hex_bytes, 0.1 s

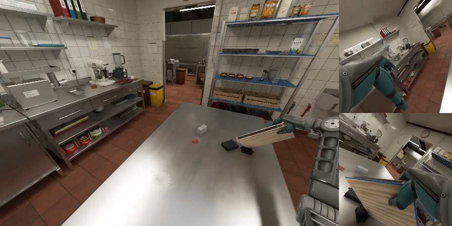R 636 421 534, -4 91 41, -25 -41 88, 18, tips 17 24 124, 20 58 125, 4 56 124, -12 52 120. L -460 255 25, -22 87 45, 35 50 -79, 96, tips 15 12 123, 22 -106 124, 4 -106 125, -12 -107 122. Base. Head -46 30. Camera 1467, 0 50 86, 100 0 0

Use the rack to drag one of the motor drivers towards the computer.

80A7BE7DC800800800F78800800800800800800800800800800800800800800800800800800010800800800800800800800800800800800800800800800800800
